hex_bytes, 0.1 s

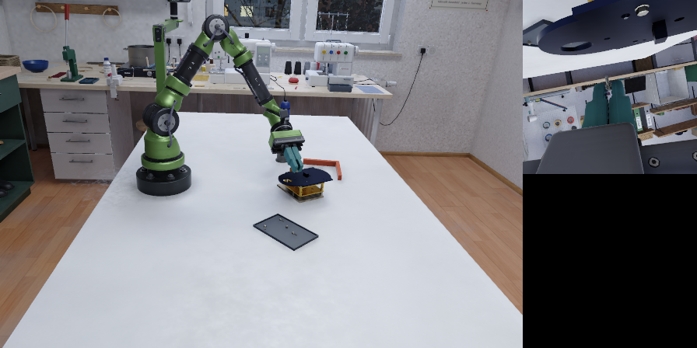R 122 452 1085, 30 47 -83, 94 -2 33, 6. Camera 571, 2 41 91, 100 -4 0

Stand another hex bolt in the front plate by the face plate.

8348AF76A7126E97AAFFC
